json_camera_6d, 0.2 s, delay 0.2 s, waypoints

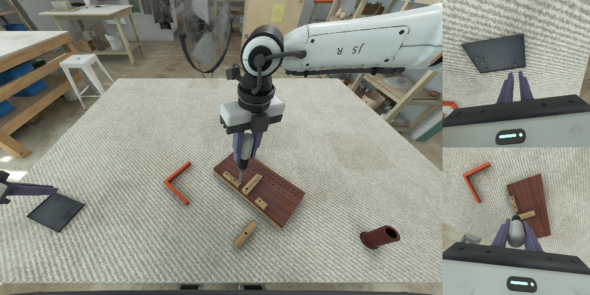R 65 22 441, 0 67 74, 94 -25 23, 34. L -596 148 544, 14 31 94, -94 -24 22, 15. Base. Head 0 48. Camera 553, 0 -67 -74
{"right": {"position": [0.065, 0.022, 0.441], "rotation": [-0.342, -0.699, 0.629, 0.940, -0.251, 0.232], "gripper": 0.034}, "left": {"position": [-0.596, 0.148, 0.544], "rotation": [-0.296, 0.921, -0.253, -0.944, -0.242, 0.224], "gripper": 0.015}, "base": [0.000, 0.000, 0.000], "head": [0.000, 0.837]}

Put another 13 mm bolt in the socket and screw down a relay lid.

{"right": {"position": [0.064, 0.021, 0.440], "rotation": [-0.345, -0.698, 0.628, 0.939, -0.251, 0.237], "gripper": 0.000}, "left": {"position": [-0.596, 0.151, 0.548], "rotation": [-0.297, 0.920, -0.255, -0.944, -0.243, 0.222], "gripper": 0.015}, "base": [0.000, 0.000, 0.000], "head": [0.000, 0.838]}
